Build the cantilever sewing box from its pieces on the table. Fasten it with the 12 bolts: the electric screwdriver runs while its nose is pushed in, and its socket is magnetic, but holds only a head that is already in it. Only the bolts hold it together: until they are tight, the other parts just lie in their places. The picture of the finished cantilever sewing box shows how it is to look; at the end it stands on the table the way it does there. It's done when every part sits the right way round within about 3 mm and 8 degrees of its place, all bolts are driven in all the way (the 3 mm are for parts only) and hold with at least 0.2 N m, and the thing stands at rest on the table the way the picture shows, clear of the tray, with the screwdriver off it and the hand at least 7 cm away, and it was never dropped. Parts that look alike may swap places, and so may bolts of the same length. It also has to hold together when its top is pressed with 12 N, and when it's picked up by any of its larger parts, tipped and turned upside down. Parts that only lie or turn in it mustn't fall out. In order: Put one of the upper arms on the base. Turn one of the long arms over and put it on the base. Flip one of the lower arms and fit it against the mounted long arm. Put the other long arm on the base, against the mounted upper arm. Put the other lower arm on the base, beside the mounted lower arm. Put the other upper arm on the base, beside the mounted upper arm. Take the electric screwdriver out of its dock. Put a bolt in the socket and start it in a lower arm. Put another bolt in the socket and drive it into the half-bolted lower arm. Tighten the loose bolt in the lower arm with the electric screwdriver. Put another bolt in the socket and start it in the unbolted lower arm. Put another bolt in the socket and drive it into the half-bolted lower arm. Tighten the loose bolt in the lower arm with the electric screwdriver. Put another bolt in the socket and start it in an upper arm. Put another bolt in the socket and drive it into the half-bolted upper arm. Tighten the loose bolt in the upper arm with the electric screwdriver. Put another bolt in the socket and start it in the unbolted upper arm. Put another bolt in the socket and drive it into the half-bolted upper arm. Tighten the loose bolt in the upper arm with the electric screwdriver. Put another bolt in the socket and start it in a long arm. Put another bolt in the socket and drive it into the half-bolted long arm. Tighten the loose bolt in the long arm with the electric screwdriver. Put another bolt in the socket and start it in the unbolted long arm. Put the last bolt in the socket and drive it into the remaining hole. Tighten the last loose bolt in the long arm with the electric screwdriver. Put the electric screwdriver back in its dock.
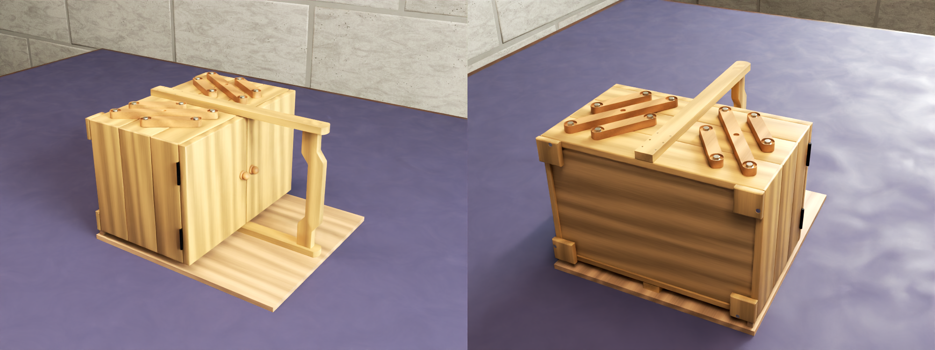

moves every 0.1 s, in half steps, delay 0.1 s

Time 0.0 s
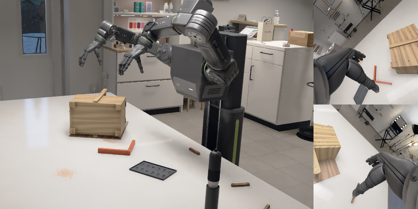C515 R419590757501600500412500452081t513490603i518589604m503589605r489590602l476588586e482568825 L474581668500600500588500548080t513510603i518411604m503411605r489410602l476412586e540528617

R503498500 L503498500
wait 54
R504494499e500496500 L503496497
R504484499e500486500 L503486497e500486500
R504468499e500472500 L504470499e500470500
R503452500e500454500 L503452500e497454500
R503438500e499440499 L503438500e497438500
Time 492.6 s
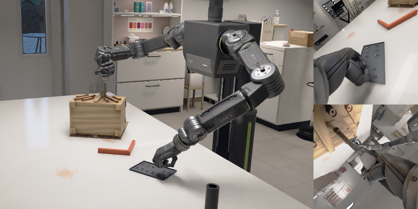C515 R439588686460512409591520463000t514540601i519546604m504531599r489540603l477539590e477574796 L511653590500598522600500502003t514472590i515449592m505463562r492466555l482467550e595569586

hold
hold
hold
hold
Rm500499499
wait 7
R501498501
R501496501
R501494501l502498499
R501492501
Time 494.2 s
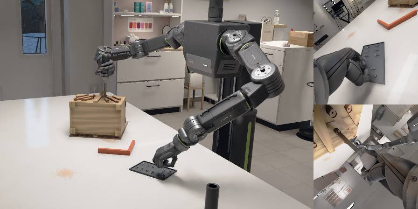C515 R439588686460512409591520463000t514540601i519546604m504530599r489540603l477539590e477574796 L511653590500598522600500502003t514472590i515449592m505463562r492466555l482467550e595569586

hold
R503496500
Rl501499500
R501500501
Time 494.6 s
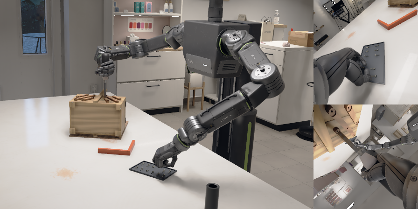C515 R439587686460512409591520463000t514540601i519546604m504530599r489540603l478538590e477574796 L511653590500598522600500502003t514472590i515449592m505463562r492466555l482467550e595569586

R501502501
Rl501499499
hold
R503500503
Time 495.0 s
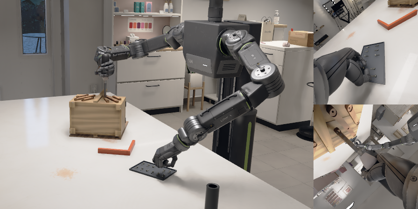C515 R439588686460512409591520463000t514540601i519546604m504530599r489540603l478538590e477574795 L511653590500598522600500502003t514472590i515449592m505463562r492466555l482467550e595569586

hold
Rl500499500
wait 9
R501498501
R501496501
R501494501
R501492501
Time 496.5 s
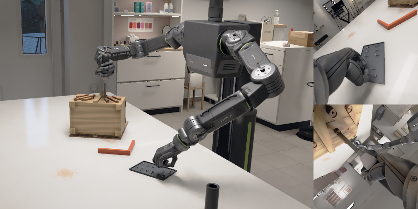C515 R439588686460512409591520463000t514540601i519546604m504530599r489540603l477539590e477574796 L511653590500598522600500502003t514472590i515449592m505463562r492466555l482467550e595569586

hold
R503496503
R503500503
hold
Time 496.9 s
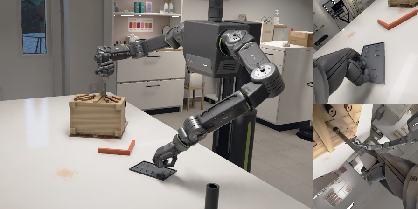C515 R439587686460512409591520463000t514540601i519546604m504530599r489540603l477539590e477574796 L511653590500598522600500502003t514472590i515449592m505463562r492466555l482467550e595569586

R501502501
hold
hold
hold
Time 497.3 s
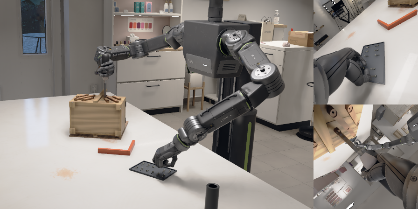C515 R439588686460512409591520463000t514540601i519546604m504530599r489540603l478538590e477574796 L511653590500598522600500502003t514472590i515449592m505463562r492466555l482467550e595569586

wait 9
Rl501498499
hold
hold
R503496500
hold
R503494500
hold
hold
R501498501
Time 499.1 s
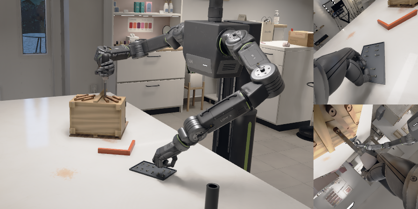C515 R439587686460512409591520463000t514540601i519546604m504530599r489540603l478538590e477574796 L511653590500598522600500502003t514472590i515449592m505463562r492466555l482467550e595569586

R501500501
hold
R504502502m500500501
Rl500499500
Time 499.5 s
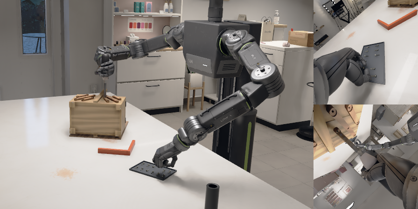C515 R439588686460512409591520463000t514540601i519546604m504530599r489540603l478538590e477574795 L511653590500598522600500502003t514472590i515449592m505463562r492466555l482467550e595569586

hold
R501500501m500499499
Rt503515493
hold
hold
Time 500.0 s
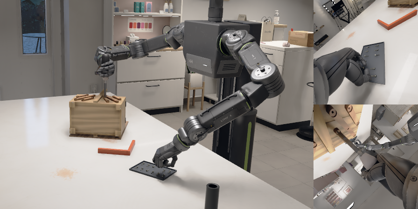C515 R439588686460512409591520463000t514540601i519546604m504530599r489540603l477539590e477574795 L511653590500598522600500502003t514472590i515449592m505463562r492466555l482467550e595569586

hold
hold
hold
Rl501498499
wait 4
R501498501
R503494503
hold
R503492503
hold
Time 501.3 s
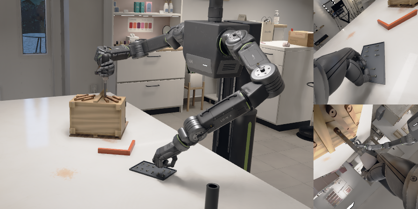C515 R439587686460512409591520463000t514540601i519546604m504530599r489540603l478538590e477574796 L511653590500598522600500502003t514472590i515449592m505463562r492466555l482467550e595569586

R503496503
R501500501
hold
R501502501
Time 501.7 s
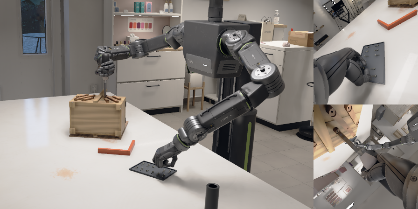C515 R439587686460512409591520463000t514540601i519546604m504530599r489540603l478538590e477574796 L511653590500598522600500502003t514472590i515449592m505463562r492466555l482467550e595569586

hold
R504500502
hold
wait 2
R501500501
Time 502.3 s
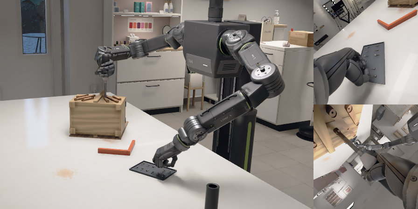C515 R439588686460512409591520463000t514540601i519546604m504530599r489540603l477539590e477574796 L511653590500598522600500502003t514472590i515449592m505463562r492466555l482467550e595569586

Rt504515493l500499500
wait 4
Rl501499499
hold
hold
R501498501l501499500
R501496501t503515493
R501494501
R501492501
R501494501
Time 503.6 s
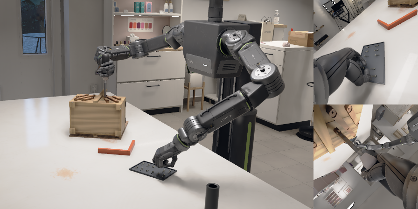C515 R439587686460512409591520463000t514540601i519546604m504530599r489540603l477539590e477574796 L511653590500598522600500502003t514472590i515449592m505463562r492466555l482467550e595569586

hold
R501500501
hold
hold
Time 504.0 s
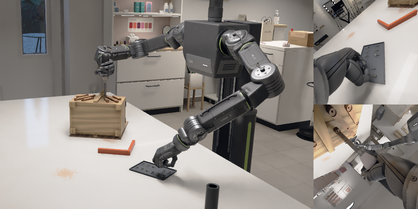C515 R439587686460512409591520463000t514540601i519546604m504530599r489540603l477539590e477574796 L511653590500598522600500502003t514472590i515449592m505463562r492466555l482467550e595569586

R503500503l502498499
R504500502
hold
R501500501
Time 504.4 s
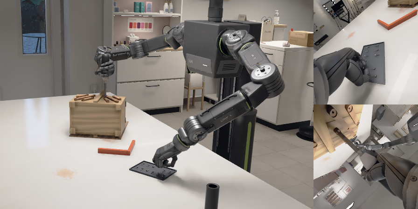C515 R439588686460512409591520463000t514540601i519546604m504530599r489540603l478538590e477574796 L511653590500598522600500502003t514472590i515449592m505463562r492466555l482467550e595569586

R501500501
Rl501499500
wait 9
R501496501
R501494501
R501492501
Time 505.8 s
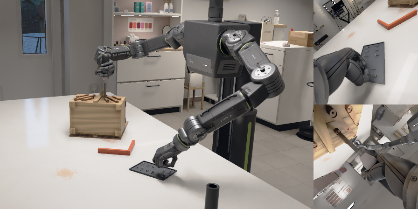C515 R439588686460512409591520463000t514540601i519546604m504530599r489540603l477539590e477574795 L511653590500598522600500502003t514472590i515449592m505463562r492466555l482467550e595569586

R503492503
R503494503i498484492
R503498503m500501500
R501500501i499485493
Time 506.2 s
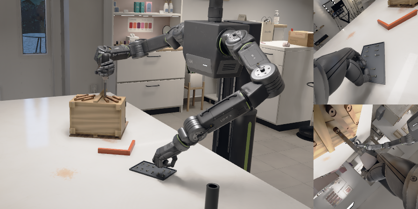C515 R439587686460512409591520463000t514540601i517546604m504530599r489540603l477539590e477574796 L511653590500598522600500502003t514472590i515449592m505463562r492466555l482467550e595569586

R501502501i501487494
R503502500t505516492i502487495m500502502l504499499
R503502500
Rt504514493i501485493m500501501l502499499
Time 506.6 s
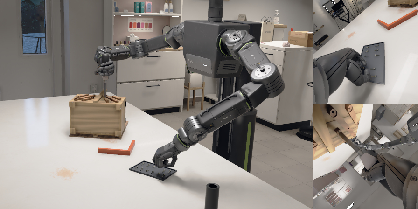C515 R439588686460512409591520463000t515541601i515548604m504532600r489540603l479538590e477574796 L511653590500598522600500502003t514472590i515449592m505463562r492466555l482467550e595569586

hold
Rt503514494l499500500
Ri500484493
hold
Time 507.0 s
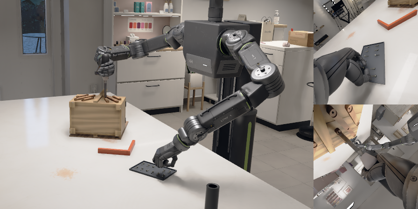C515 R439588686460512409591520463000t515541601i517547604m504532600r489540603l478538590e477574795 L511653590500598522600500502003t514472590i515449592m505463562r492466555l482467550e595569586

hold
Rt503515493i502485494m500501501l501499500
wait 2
Rt502515493l500499500
hold
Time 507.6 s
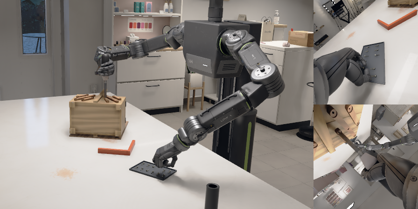C515 R439588686460512409591520463000t515541601i514548604m504532600r489540603l477539590e477574795 L511653590500598522600500502003t514472590i515449592m505463562r492466555l482467550e595569586

hold
hold
Ri503484493
R501496501t502514493l500499500
R503494500t501514493
